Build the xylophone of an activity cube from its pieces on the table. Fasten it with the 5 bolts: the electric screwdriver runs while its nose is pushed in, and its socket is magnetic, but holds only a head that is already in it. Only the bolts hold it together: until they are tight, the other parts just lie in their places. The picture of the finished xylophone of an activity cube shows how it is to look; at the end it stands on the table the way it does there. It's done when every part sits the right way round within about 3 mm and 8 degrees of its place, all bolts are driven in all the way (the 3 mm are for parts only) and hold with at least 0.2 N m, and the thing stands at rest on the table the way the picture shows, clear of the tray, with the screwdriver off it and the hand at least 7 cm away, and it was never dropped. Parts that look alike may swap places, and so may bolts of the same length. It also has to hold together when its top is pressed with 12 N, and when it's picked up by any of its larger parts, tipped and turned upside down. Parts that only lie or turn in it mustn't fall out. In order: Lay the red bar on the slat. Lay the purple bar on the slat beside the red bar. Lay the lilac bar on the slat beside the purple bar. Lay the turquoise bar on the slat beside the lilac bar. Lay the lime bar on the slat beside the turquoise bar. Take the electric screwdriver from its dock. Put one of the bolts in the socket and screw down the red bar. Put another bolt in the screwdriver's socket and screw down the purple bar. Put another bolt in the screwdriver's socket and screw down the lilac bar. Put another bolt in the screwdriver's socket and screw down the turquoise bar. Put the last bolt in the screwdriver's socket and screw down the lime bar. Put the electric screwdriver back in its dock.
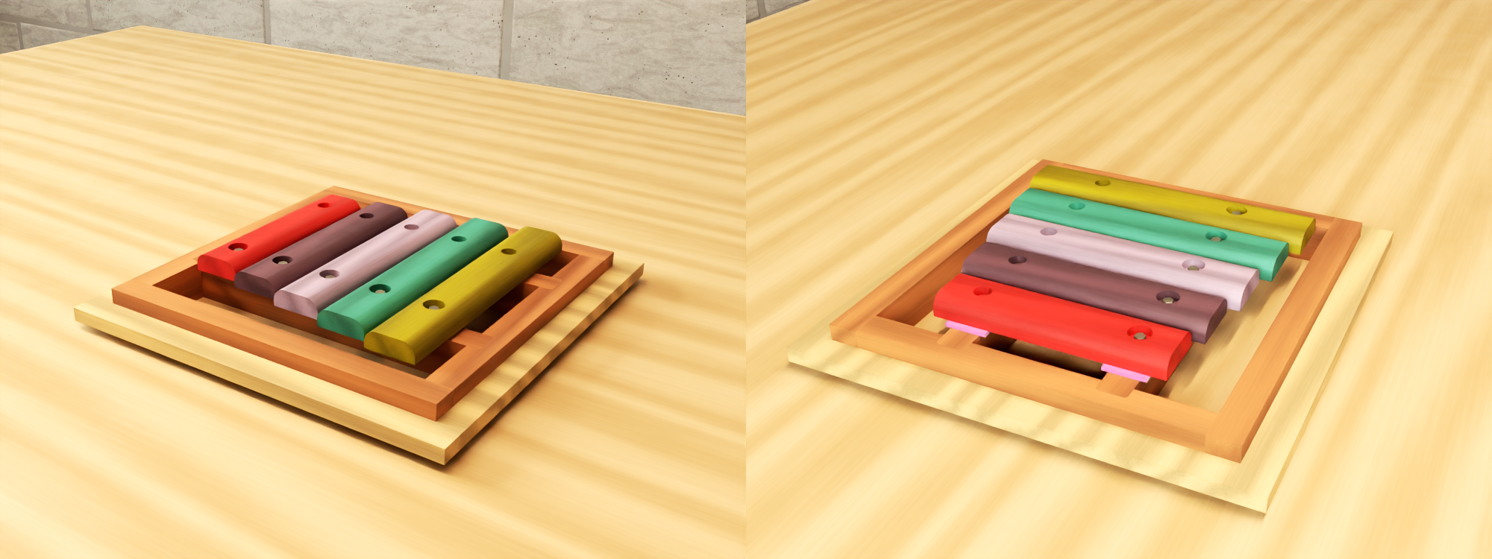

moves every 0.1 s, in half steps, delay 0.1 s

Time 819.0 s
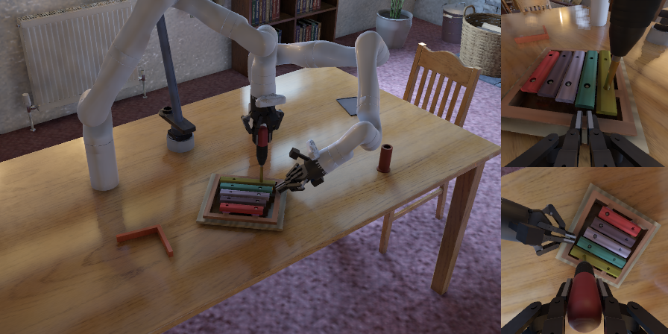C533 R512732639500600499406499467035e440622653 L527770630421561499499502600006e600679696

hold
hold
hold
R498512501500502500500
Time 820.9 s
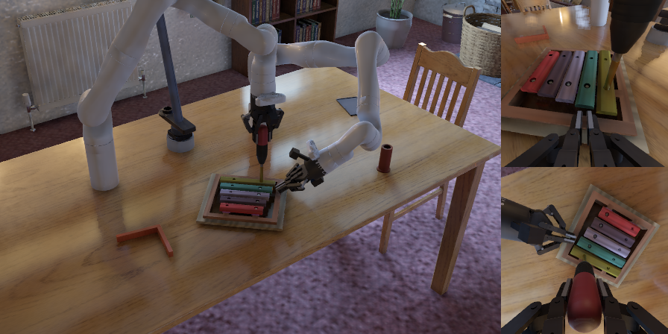C533 R512731639500600499406500466035e439621653 L527770630421561499499501600006e600679696

R500474497
R502486499
hold
hold
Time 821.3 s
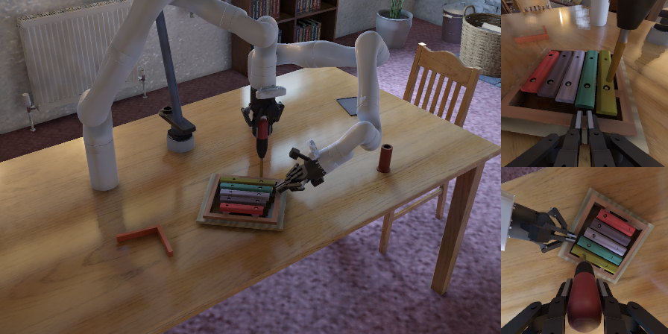C533 R512725639500600499406499466035e438620653 L527770630421561499499501600006e600679696

hold
hold
hold
hold
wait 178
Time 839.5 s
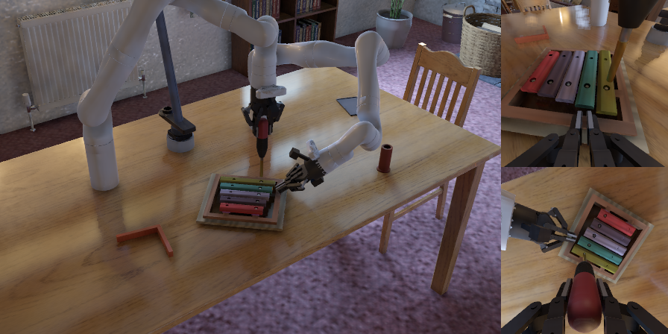C533 R512725639500600499406499466035e438620653 L527770630421561499499502600006e600679696

hold
hold
hold
hold
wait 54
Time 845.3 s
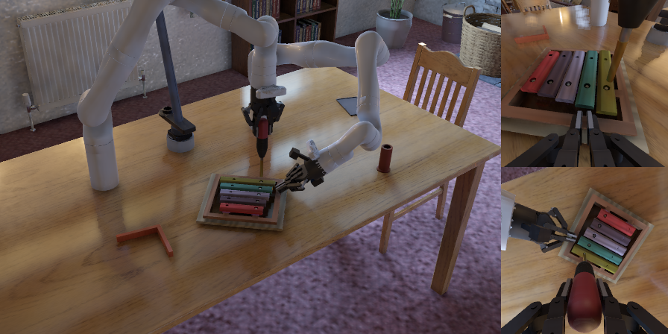C533 R512725639500600499406499466035e438620653 L527770630421561499499502600006e600679696

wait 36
R500494500500502500500 L503500500502498499503
R500484500500504500500 L506490500
R508474501500512500500 L514474501507492499512
R528468505500530500500 L520458501518478500500
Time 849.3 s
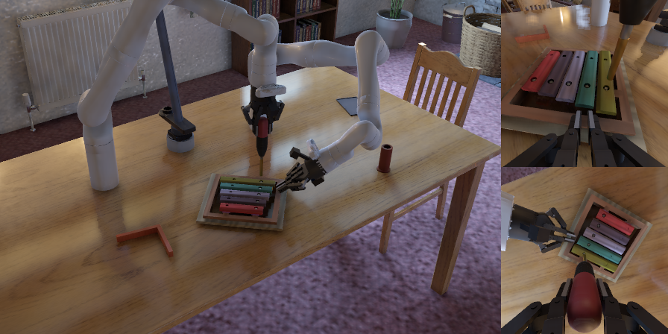C533 R513723639500600499404500470035e437620653 L529768630421561498497499600018e600677697

R545474509501544502500 L525454504530464500507
R556486509500550500500 L525456504538456501500
R556498506500548500500 L528460505544452504507
R548504506500536500500e546538516 L531462505543450507500
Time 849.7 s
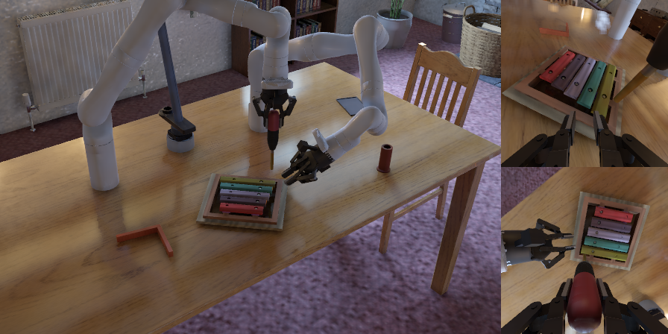C533 R523719641499600500400499504035e447627656 L534758631422562491468473591034e598665702

R532506503500524500500 L535464504543450507508
R518508503 L534464502542450508500
R507510499499504498500 L538468504543450510507
L539470505543450510500
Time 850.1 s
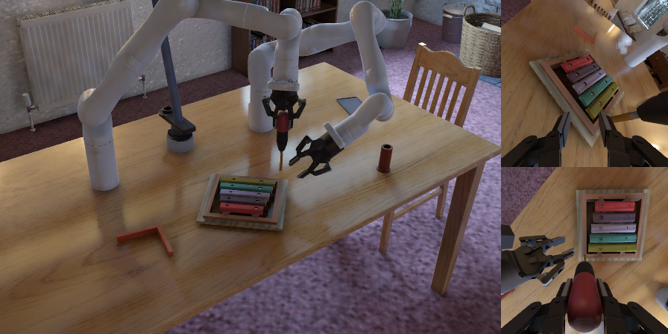C533 R528722641499600500401499515035e452631658 L542751632423561481441445559050e595655709

L539470505543452513508
L542472506542452514500
L543474507540450515500
L538472509541452517503
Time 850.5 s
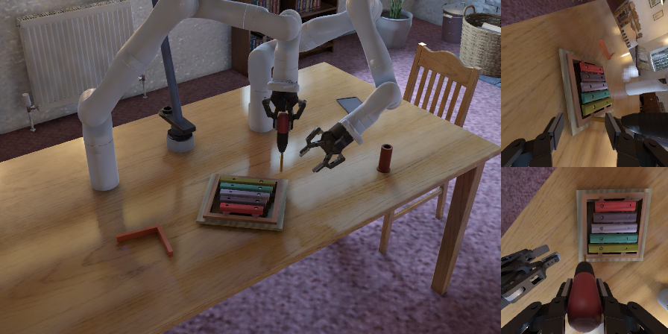C533 R528722641499600500401499516035e451631658 L550746632425561474434428521058e593650712

L537472512541452520500
L536472516541452520500
L530470522540452521500
L521468524538452522500
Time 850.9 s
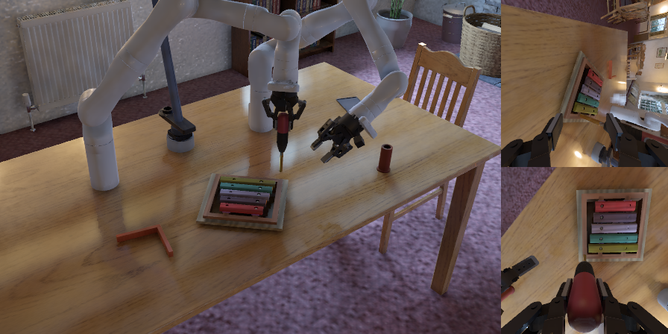C533 R528722641499600500401499516035e451631658 L558739636428559464449419470062e588641718

L517466528540452524500
L506464532539454527500
L498466534539454527500
L491472535538454528500
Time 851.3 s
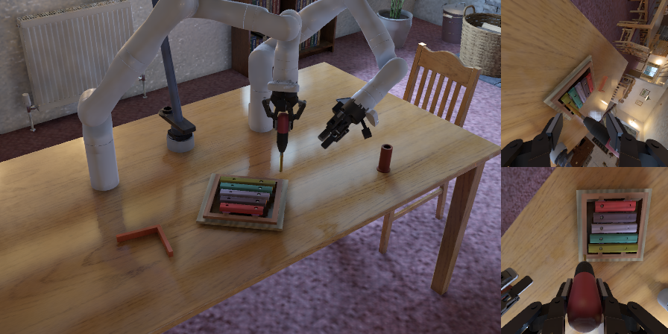C533 R528722641499600500401499516035e451631658 L560733642430557457477425438062e584635723

L484472533536454529500
L481476536538454531500
L478476535536456532500
L477478534535456533500
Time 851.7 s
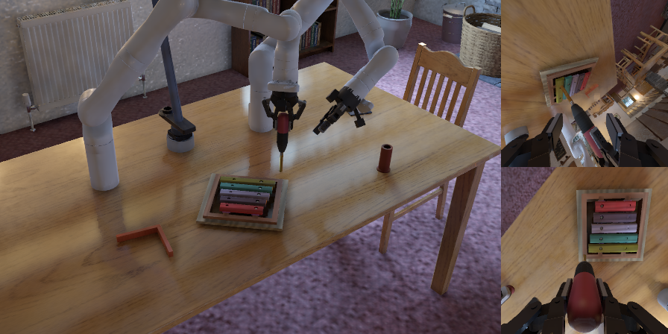C533 R528722641499600500401499516035e451631658 L556727650434555448523449417062e572624730

L474476531535456533500
L470478529535458536500
L466482525532460536500
L461486519530462535500
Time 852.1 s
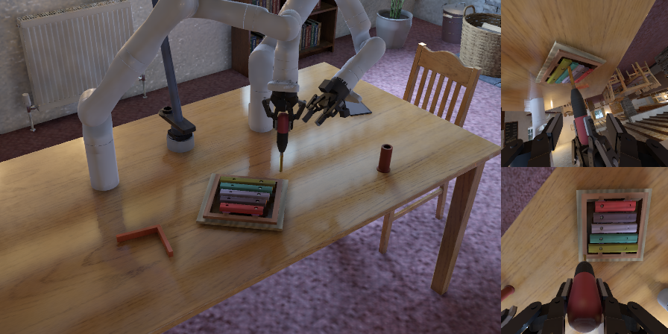C533 R528722641499600500401499516035e451631658 L550722656438552441559480422062e563617734

L457494509525468529500
L459506493515482517500
L470514484507492508500
L478514484
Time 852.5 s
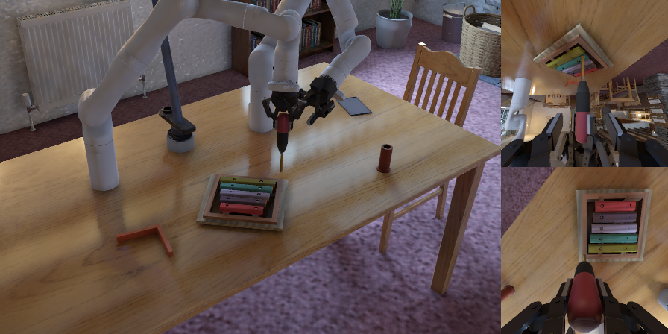C533 R528722641499600500401499516035e451631658 L542723656441551437572499431062e558615734

L488510489
hold
hold
hold
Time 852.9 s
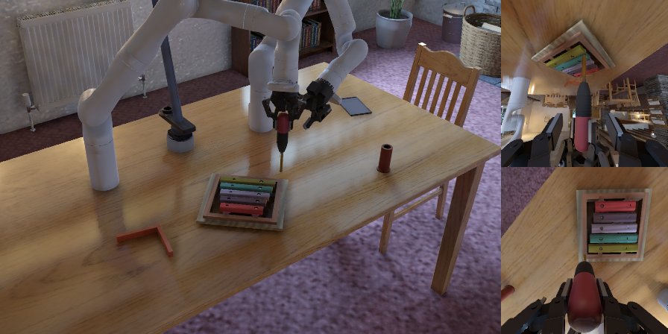C533 R528722641499600500401499516035e451631658 L540724654441551437572499431062e559616732

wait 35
L496504495
L489510491
L477518480
L468528467
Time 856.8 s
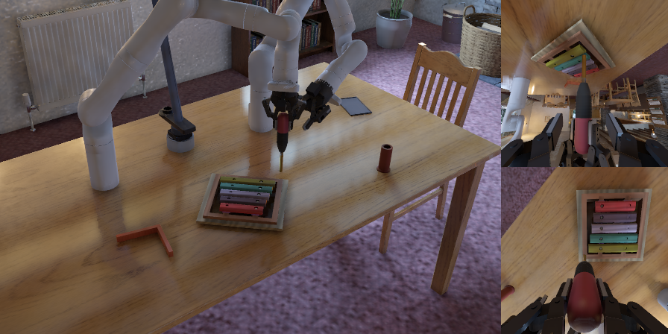C533 R528722641499600500401499516035e451631658 L539726653441550437572499431062e560616731

L461532462497500500500
L464530465
L469524471
L477518477
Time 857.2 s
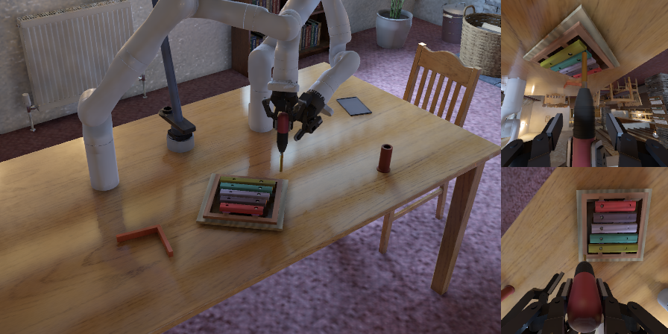C533 R528722641499600500401499516035e451631658 L531732645440550437572498431062e565621724

L485510483
L492506488
L495504494
hold
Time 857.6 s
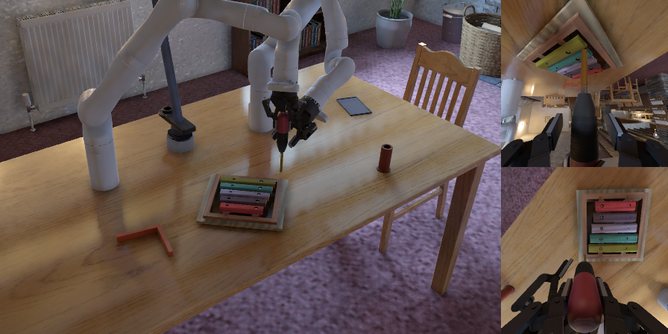C533 R528722641499600500401499516035e451631658 L529734642440550437572498431062e565622721

hold
hold
L500500500502500499460
L500500500502500499460
L500500500500500500460
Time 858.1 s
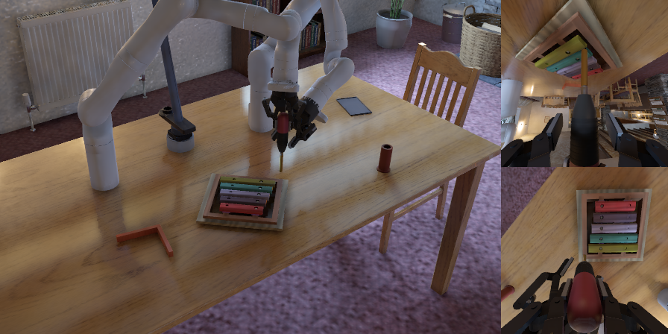C533 R528722641499600500401499516035e451631658 L528735642441550437572498431062e565622721

L500500500500500500460
L500500500500500500490
R500498500 L500500500500500500490
L500498500500500500490
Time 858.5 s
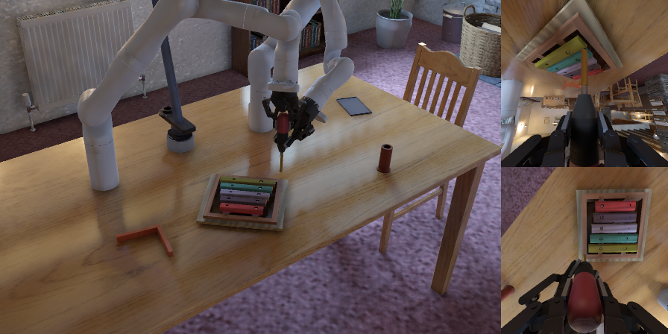C533 R528722641499600500401499516035e451631658 L528734642441550437572498431035e565621721

hold
hold
hold
hold
L500500500
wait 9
R500500500500500500527
hold
hold
hold
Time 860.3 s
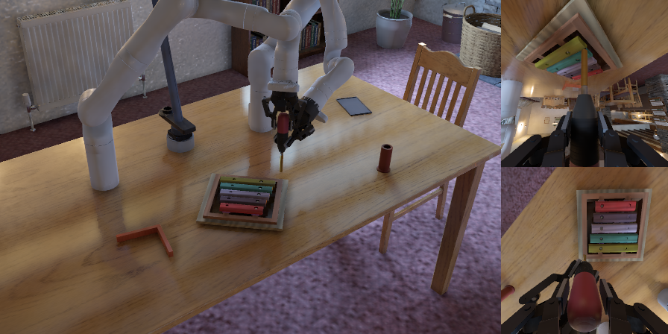C533 R528721641499600500401499516063e451631658 L528735642441551437572498431035e565621721

hold
hold
hold
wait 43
R500490500
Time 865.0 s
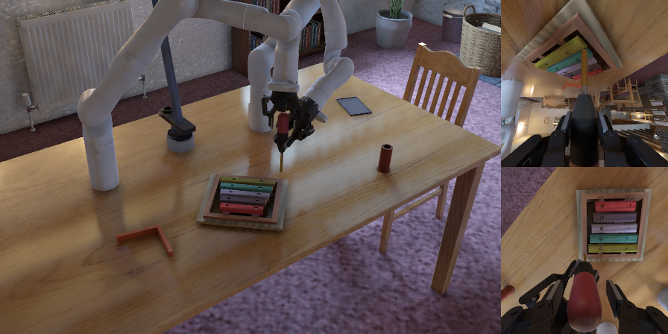C533 R528722641499600500401499516062e451631658 L528735642441550437572498431035e565621721

R500478500
R500454500
R499436498500500500503
R492422491500498500503
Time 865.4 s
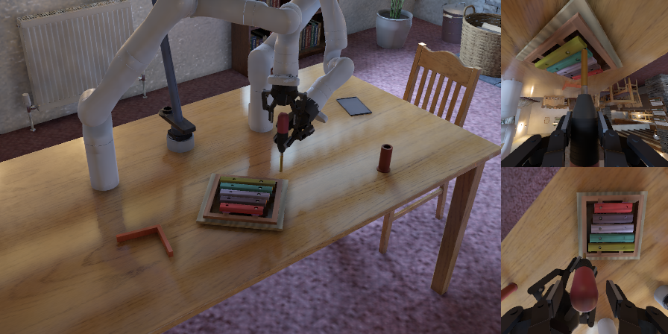C533 R528713642500600500401500516062e450629657 L528735642441551437572498431035e565621721

R479424479501494502496
R458440462501488502500 L510494502
R442460447500484500497 L522486507
R432482438500482500500 L547478514
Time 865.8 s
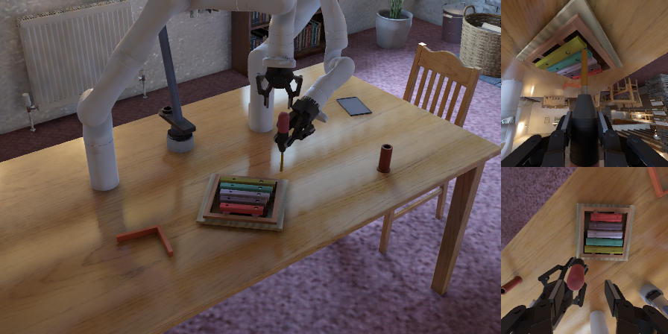C533 R520700634499600500400499508055e443624653 L530733643441551437572498431035e564621722

R426492434501480502496 L566474524
R423500434501478502500 L586474528
R425504436500478500500 L599476530
R425506439500478500500 L604476531
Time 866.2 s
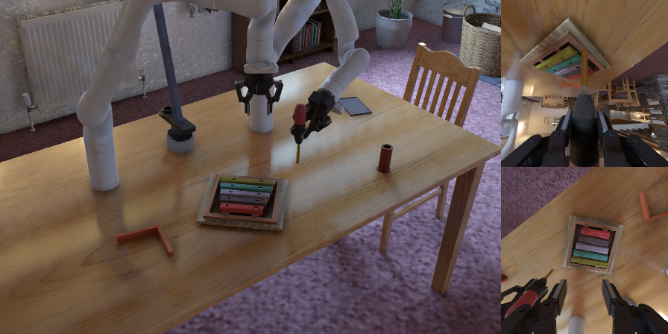C533 R504699620499600500400499492051e430616647 L547728648441551437572498431035e565620728

R423506437498478501497 L604478534
R423506434498478501500 L603478535
R425510436500478500500 L603478535
R425514433500478500500 L603478535498494501500
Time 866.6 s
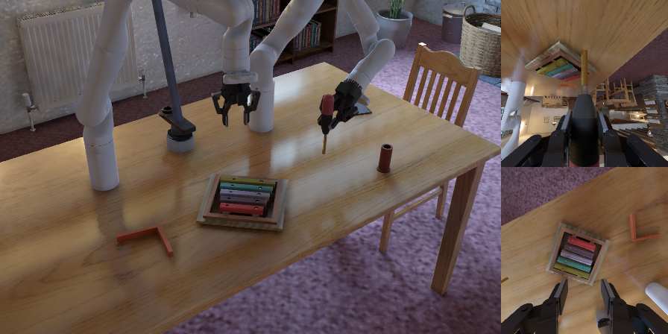C533 R490701608499600500403499477048e421612644 L566724655441551437572498431035e569622731

R426512434500478500500 L603480535501486502500
R425512433500480500500 L604478536500482500500
R425514433500480500500 L605478535500480500500
R425514433500480500500 L607480537500478500500
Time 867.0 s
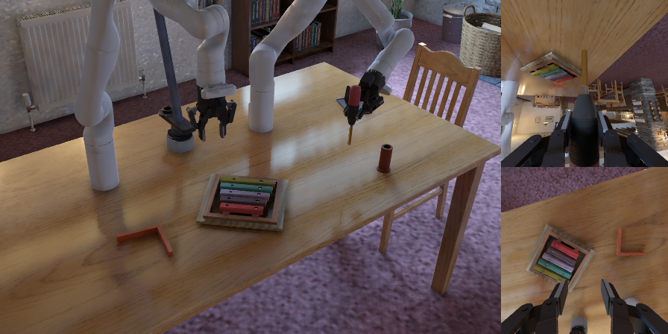C533 R475704593499600500407499462048e412609640 L588719663447551432579499438035e574624736

R425514436500478500500 L605486535498478501500
R426514437500480500500 L605498535498478501500
R429514440498482501500e489498491 L603510535498478501500
R435510445498484501500 L585536527498482501500
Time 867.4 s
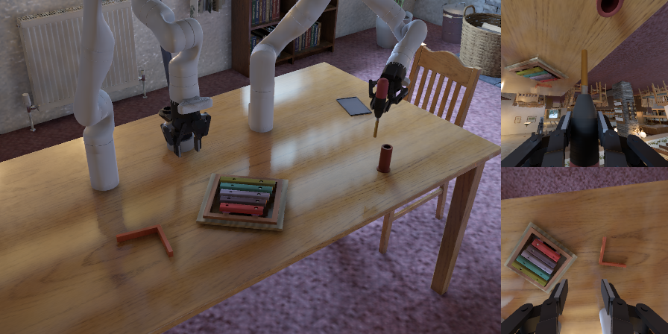C533 R457708578499600500415499447048e406608636 L613718672460551423588499453035e582630742

R441508451500486500500 L560566519500486500500
R453508459500492500500 L531580510500490500500
R464506468 L511572506499494498500
R477504477 L500554500
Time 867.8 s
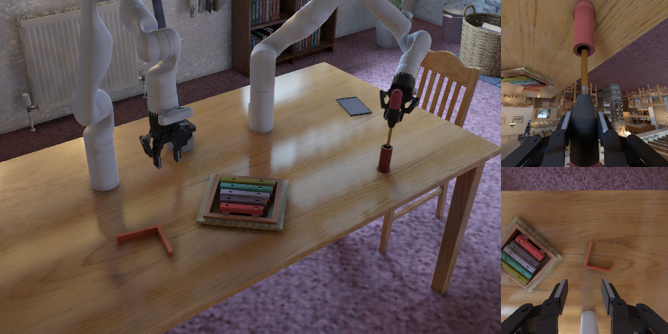C533 R447709569499600500419499441048e405608633 L621733675466550421592499460035e591638744

R484502485 L499538498
R492502491 L499524498
L497516500
L497508500
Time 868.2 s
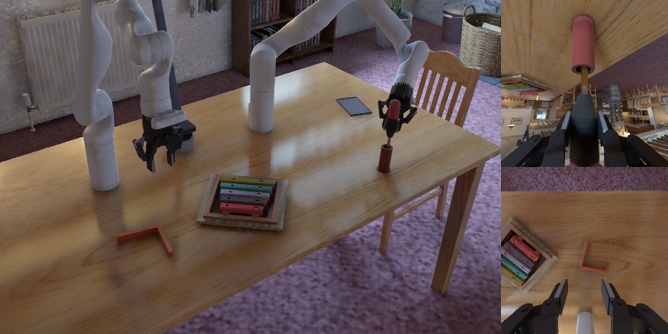C533 R445710567499600500419499441048e405608632 L621740675466550421592499460035e594641744

L500502500
hold
hold
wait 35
L500504500
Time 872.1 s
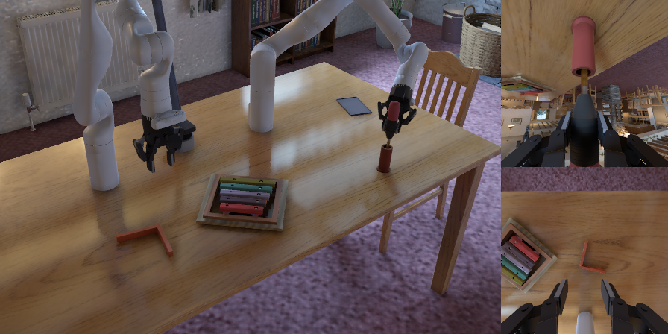C533 R445710567499600500419499441048e405608632 L621740675466550421592499460035e594642744

L498514501
L498526501
L497536503
L498538501
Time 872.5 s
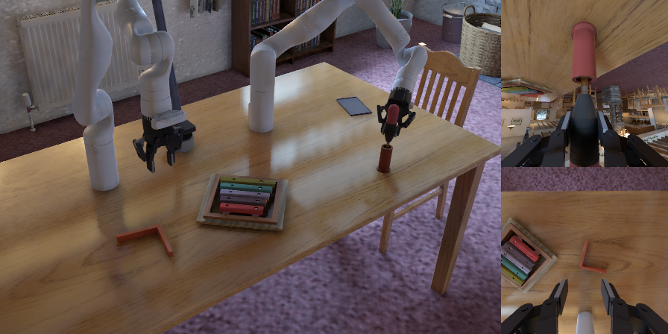C533 R445710567499600500419499441048e405608632 L621745675466550421592499460035e597645744

L498532501
L500520500
L501512502
hold
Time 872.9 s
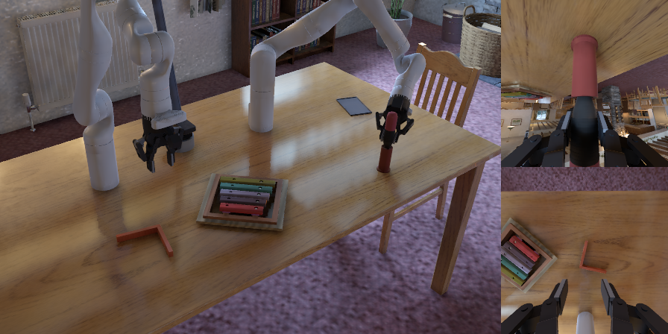C533 R445710567499600500419499441048e405608632 L621751675466550421592499460035e599648744

L501502502
hold
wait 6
L500500500500500500527
hold
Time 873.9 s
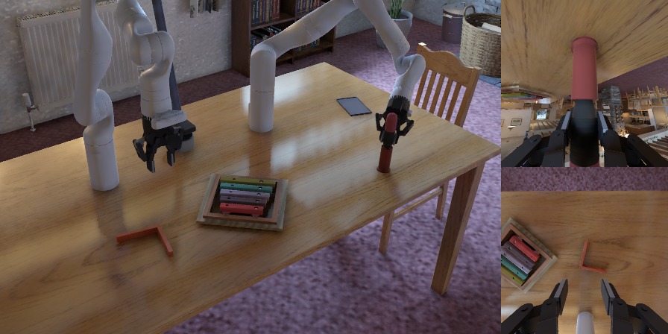C533 R445710567499600500419499441048e405608632 L621751675466550421592499460035e599648744

hold
hold
hold
hold
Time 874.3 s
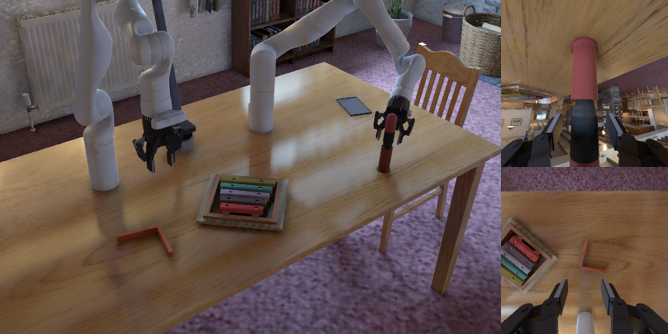C533 R445710567499600500419499441048e405608632 L621751675466550420592499460062e599648744

L501498504
L504494510
L511486525
L517474538
L522468550
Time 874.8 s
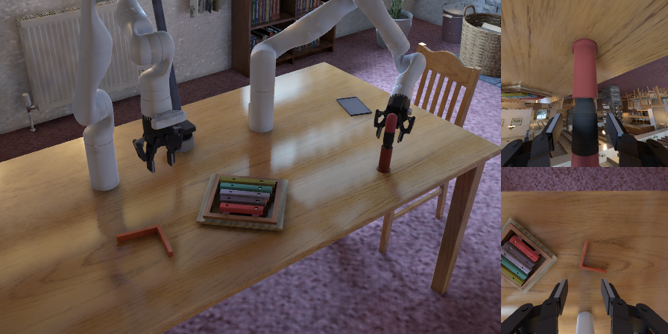C533 R445710567499600500419499441048e405608632 L622749679466550420592499460062e599647746

L519466552
L520472547
L516478536
L511486522
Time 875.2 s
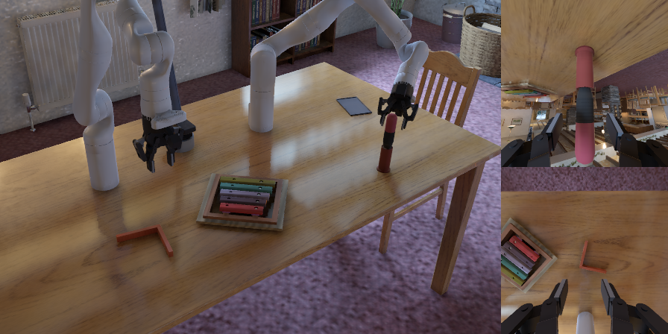C533 R445710567499600500419499441048e405608632 L626743688466550420592499460062e598646750

L508492515
L504496507
hold
L500500500
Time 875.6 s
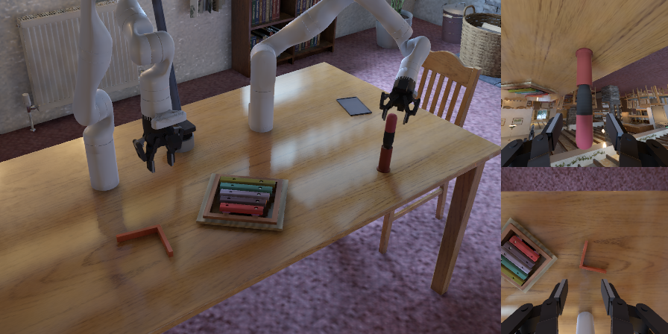C533 R445710567499600500419499441048e405608632 L628741692466550421592499460062e597646752

hold
hold
hold
hold
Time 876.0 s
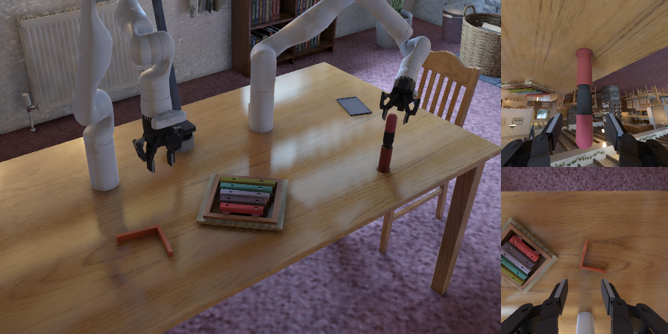C533 R445710567499600500419499441048e405608632 L628741692466550420592499460062e598646752

hold
hold
hold
hold
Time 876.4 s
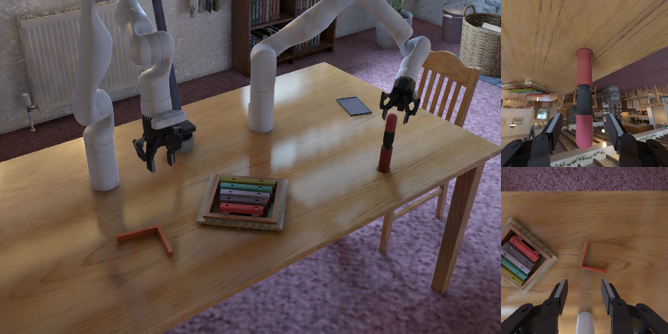C533 R445710567499600500419499441048e405608632 L628741692466550420592499460062e598646752

done
